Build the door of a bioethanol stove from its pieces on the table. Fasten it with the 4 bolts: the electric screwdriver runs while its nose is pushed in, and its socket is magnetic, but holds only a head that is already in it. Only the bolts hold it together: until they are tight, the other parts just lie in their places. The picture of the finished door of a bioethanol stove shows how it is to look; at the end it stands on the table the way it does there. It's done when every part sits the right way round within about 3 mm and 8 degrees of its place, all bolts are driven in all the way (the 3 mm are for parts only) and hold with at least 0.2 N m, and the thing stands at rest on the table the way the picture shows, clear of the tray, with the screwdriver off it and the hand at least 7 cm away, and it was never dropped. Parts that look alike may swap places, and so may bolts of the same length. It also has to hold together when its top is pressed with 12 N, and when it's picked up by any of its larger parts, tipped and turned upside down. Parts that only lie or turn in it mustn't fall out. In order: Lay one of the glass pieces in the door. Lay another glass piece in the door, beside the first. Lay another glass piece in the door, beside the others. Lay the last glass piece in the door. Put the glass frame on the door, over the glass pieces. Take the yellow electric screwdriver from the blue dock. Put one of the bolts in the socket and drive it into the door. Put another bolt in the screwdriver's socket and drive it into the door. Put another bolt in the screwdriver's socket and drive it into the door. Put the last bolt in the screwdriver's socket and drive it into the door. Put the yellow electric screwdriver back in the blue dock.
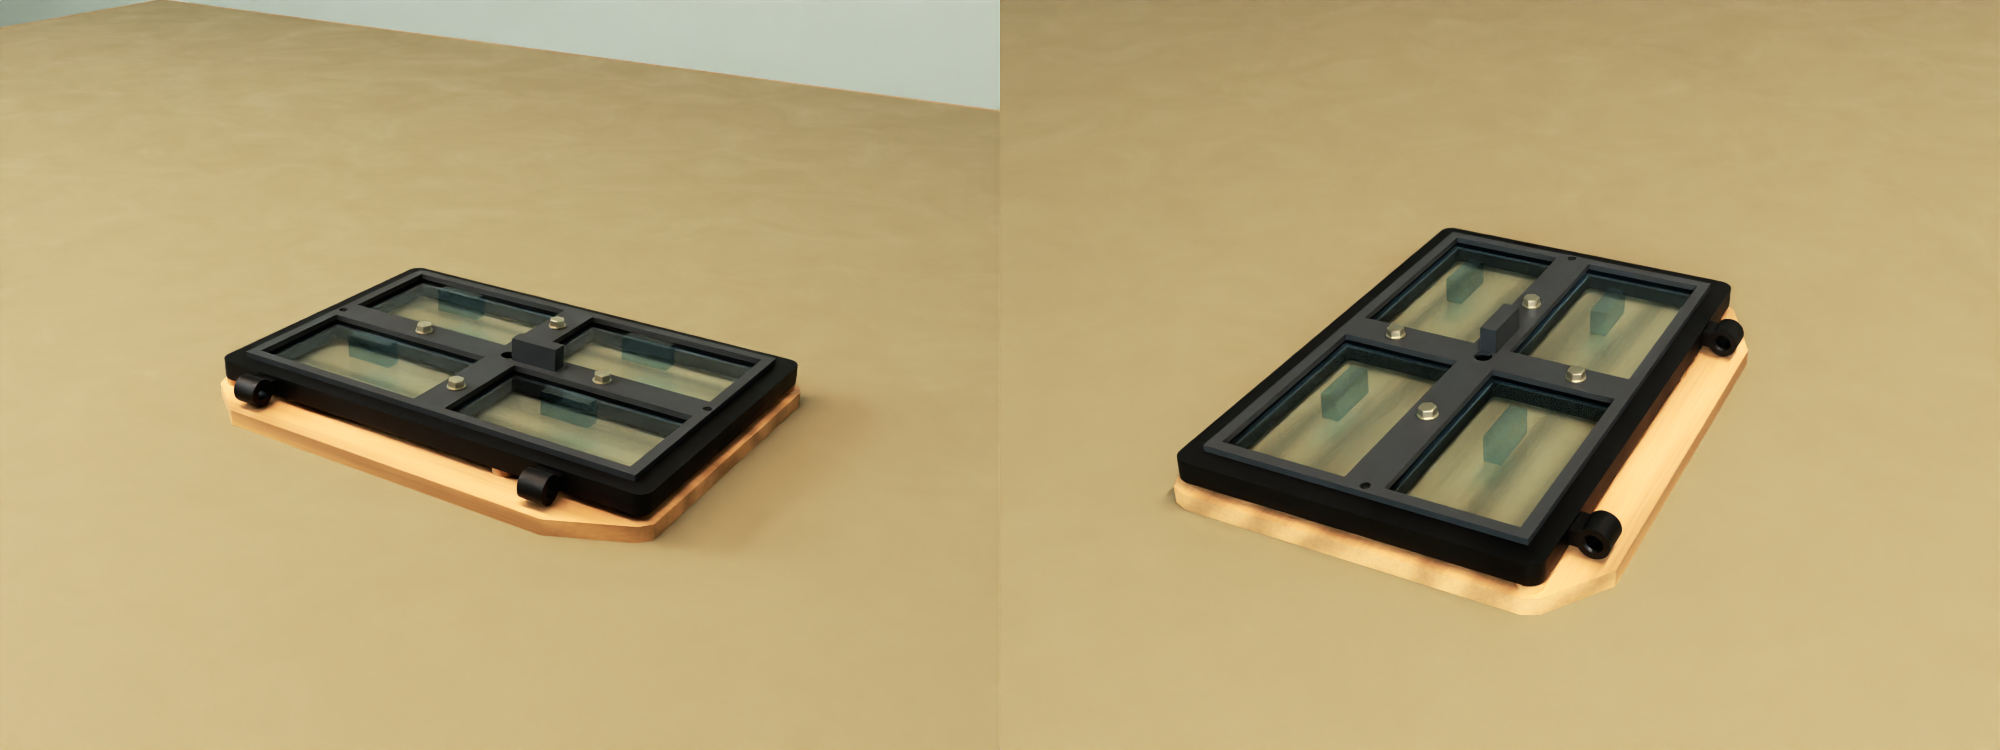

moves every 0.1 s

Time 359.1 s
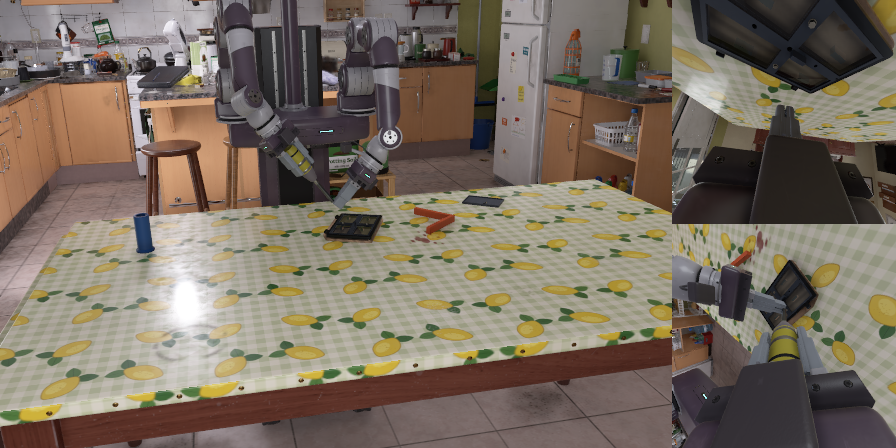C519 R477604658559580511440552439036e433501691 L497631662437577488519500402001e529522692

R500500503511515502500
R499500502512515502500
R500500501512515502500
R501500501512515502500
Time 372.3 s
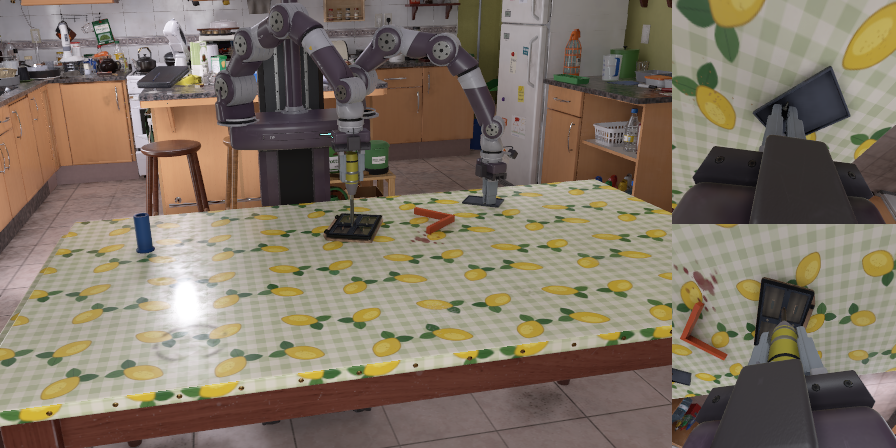C519 R508612656500600500402500481036e468510693 L615649718500600500465500594009e578534731

hold
L499499500500500500491
L499499500
hold
hold
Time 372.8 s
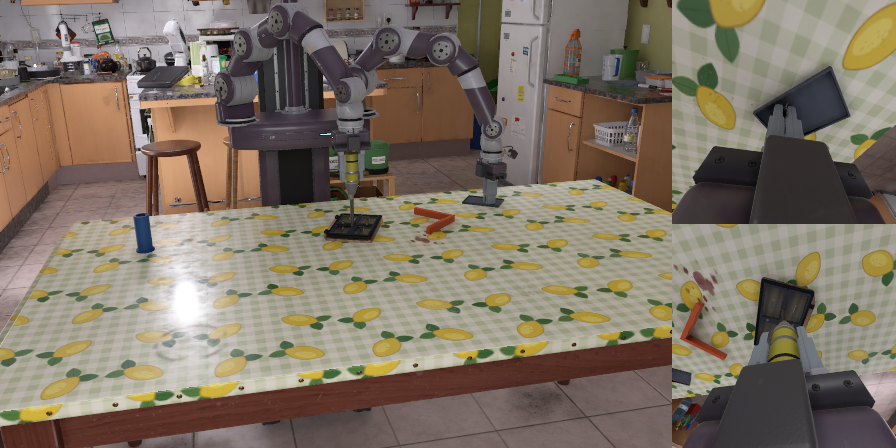C519 R508612656500600500402500481036e468510693 L615649718500600500465500594006e578534731

hold
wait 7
L500498503
L501497505
L503496507
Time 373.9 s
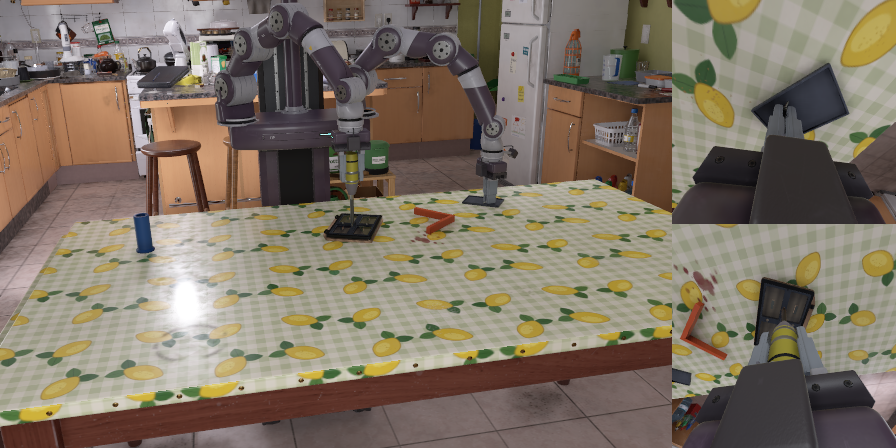C519 R508612656500600500402500481036e468510693 L615649719500600500465500594006e578534731

L504497509
L504499509
L502501506500500500514
L500501503500500500504
